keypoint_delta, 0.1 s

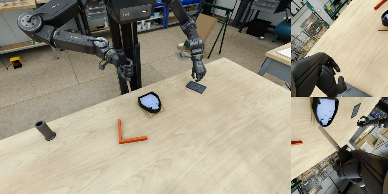R -79 359 480, 23 14 -96, 91 32 27, 0, tips 30 55 85, 17 30 62, 5 30 63, -8 26 60, -19 27 58. L 289 528 684, 1 100 1, -25 -1 97, 5, tips 14 -26 90, 15 -52 91, 5 -37 62, -8 -33 55, -18 -33 50. Base. Camera 617, -1 70 72, 100 1 0

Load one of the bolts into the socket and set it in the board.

R506498504500501500500501500t498508495i501506480m500507479r499509478l499507480 L506501504500501494498501503t500500500i500500500m500500500l500500500 B500540500
